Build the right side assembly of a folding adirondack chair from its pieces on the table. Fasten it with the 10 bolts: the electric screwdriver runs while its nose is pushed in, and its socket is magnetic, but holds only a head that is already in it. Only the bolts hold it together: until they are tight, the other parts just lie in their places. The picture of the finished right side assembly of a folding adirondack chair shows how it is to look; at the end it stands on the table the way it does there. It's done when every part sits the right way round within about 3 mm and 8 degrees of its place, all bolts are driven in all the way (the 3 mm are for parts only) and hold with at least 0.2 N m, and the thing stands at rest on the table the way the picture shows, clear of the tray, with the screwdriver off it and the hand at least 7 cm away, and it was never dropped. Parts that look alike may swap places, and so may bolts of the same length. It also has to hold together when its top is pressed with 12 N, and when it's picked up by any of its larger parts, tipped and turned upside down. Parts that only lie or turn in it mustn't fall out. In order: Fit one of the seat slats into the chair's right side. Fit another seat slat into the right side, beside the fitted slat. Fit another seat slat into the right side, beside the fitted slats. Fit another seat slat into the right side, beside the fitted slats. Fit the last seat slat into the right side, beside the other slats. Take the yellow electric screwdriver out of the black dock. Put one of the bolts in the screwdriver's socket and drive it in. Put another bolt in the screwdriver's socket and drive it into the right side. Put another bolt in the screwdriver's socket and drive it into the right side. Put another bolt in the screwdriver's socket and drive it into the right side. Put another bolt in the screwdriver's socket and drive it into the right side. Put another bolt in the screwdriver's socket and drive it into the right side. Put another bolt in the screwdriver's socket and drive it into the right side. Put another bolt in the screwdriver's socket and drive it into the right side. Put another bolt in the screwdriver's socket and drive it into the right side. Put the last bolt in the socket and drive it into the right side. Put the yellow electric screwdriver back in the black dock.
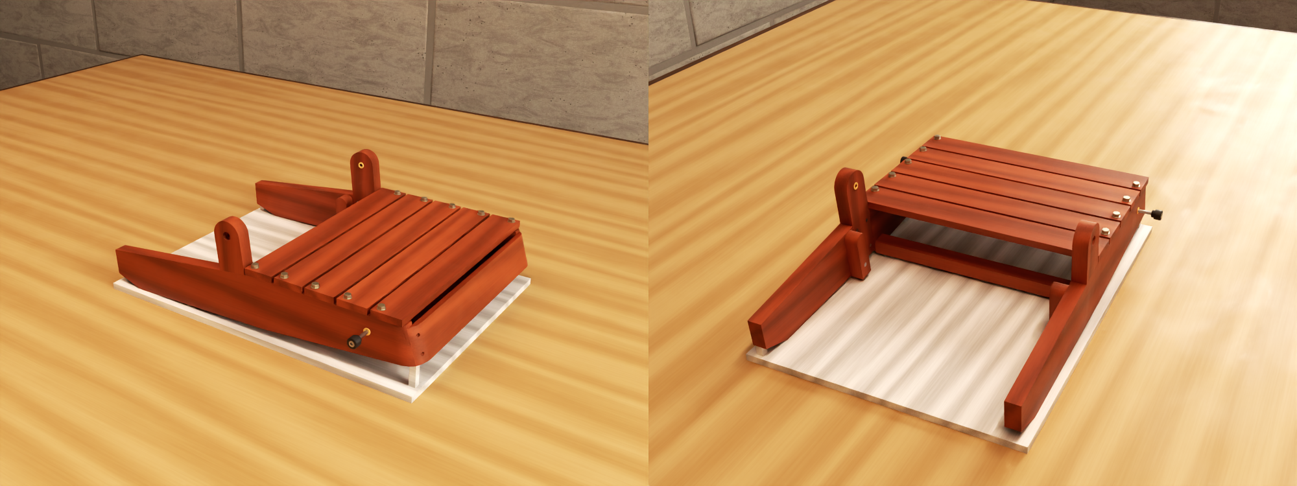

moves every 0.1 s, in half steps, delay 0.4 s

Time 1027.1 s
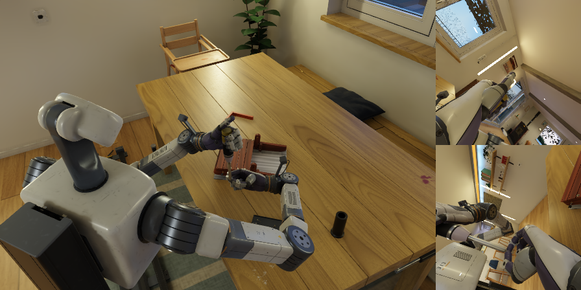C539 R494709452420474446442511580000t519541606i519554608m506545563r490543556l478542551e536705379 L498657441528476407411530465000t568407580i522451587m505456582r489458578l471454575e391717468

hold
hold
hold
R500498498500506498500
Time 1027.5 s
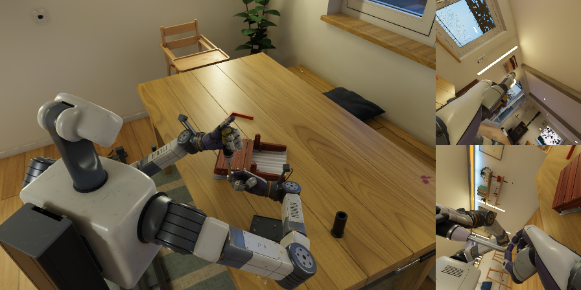C539 R494709452412474461457511589000t519541606i519554608m506545563r490543556l478542551e535708369 L498657441528476407411530465000t568407580i522451587m505456582r489458578l471454575e391717468

R500498498500520498500e493510459
R499498496500534500500e485520436
R497500494500540500500e477524425
R499498496500536500500
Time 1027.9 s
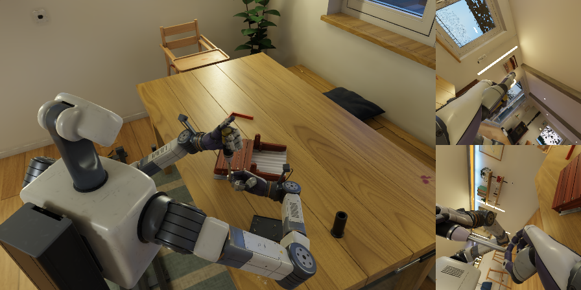C539 R494709452412474461457511589000t519541606i519554608m506545563r490543556l478542551e535708369 L498657441528476407411530465000t568407580i522451587m505456582r489458578l471454575e391717468

R500500498
R500500500500508500500t501512492
hold
hold
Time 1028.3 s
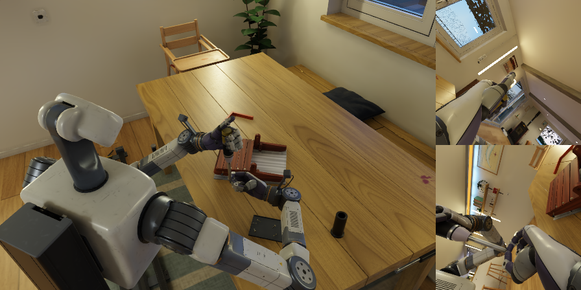C539 R494709453406474478474512596000t518541606i519554608m506545563r490543556l478542551e533711359 L498657441528476407411530465000t568407580i522451587m505456582r489458579l471454575e391717468

R500500498
hold
R500500502508500499500e483518507
R501498504520500497500e470534515
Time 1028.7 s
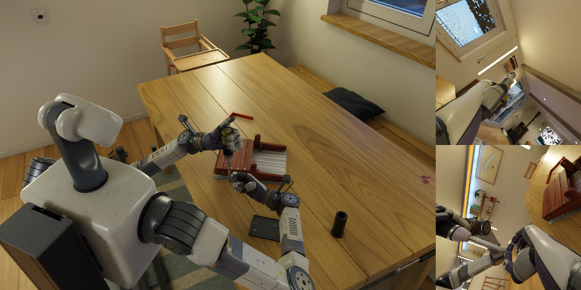C539 R494709453404474487484512598000t518541606i519554608m506545563r490543556l478542551e532711354 L498657441528475407411529465000t568407580i522451587m505456582r489458578l471454575e391717468

R501496506526500496500
R501496504522500496500
R501498504514500498500
hold
hold
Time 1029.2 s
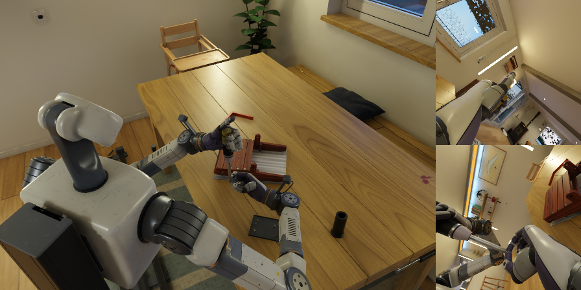C539 R494709453404476486484506598000t518541606i519554608m506545563r490543556l478542551e529714356 L498657441528475407411530465000t568407580i522451587m505456582r489458578l471454575e391717468

R500502500
hold
hold
hold
